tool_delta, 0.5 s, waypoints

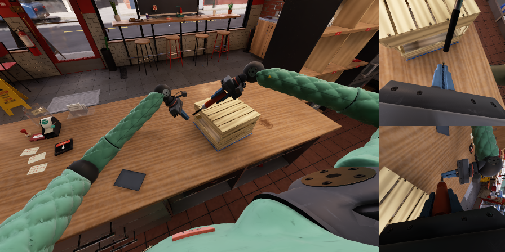R 138 421 595, -70 71 3, -71 -71 5, 30. L -18 562 603, 58 81 -4, -8 0 -100, 2. Base. Head -21 46. Camera 1522, 0 73 69, 100 0 0

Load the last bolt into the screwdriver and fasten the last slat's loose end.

R500501499500500500490 L504497501500500499498 B500500500
